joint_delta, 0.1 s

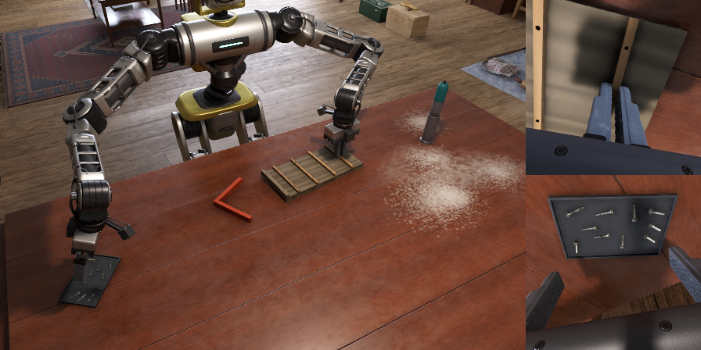R joints 65 54 -61 57 55 -96 -70, 487 -542 87, -13 -31 -94, 93 -37 0, 110. L joints 46 63 -64 119 66 -86 -121, 354 268 32, 0 1 -100, -12 99 1, 6. Torso joints 374. Base. Camera 1241 -427 880, -69 32 -65, 43 90 -1

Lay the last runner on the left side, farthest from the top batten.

L500500500500500500500516 B500500500
